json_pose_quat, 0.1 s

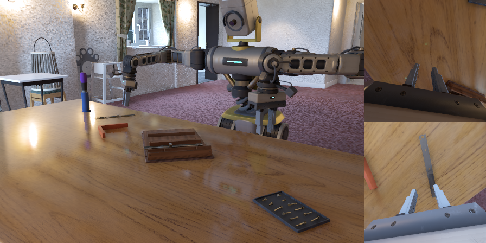R 259 -530 834, 15 -9 -98, -53 -85 -1, 42. L 399 269 871, 0 0 -100, 86 -50 0, 32. Base. Camera 1312 636 1151, -77 -59 -26, -61 79 0
{"right": {"position": [0.259, -0.530, 0.834], "rotation": [0.021, 0.958, -0.273, 0.087], "gripper": 0.042}, "left": {"position": [0.399, 0.269, 0.871], "rotation": [0.001, 0.867, 0.499, 0.001], "gripper": 0.032}, "base": [0.000, 0.000, 0.000]}

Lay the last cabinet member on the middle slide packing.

{"right": {"position": [0.251, -0.546, 0.823], "rotation": [0.023, 0.958, -0.273, 0.087]}, "left": {"position": [0.400, 0.269, 0.872], "rotation": [0.002, 0.867, 0.499, 0.001]}}
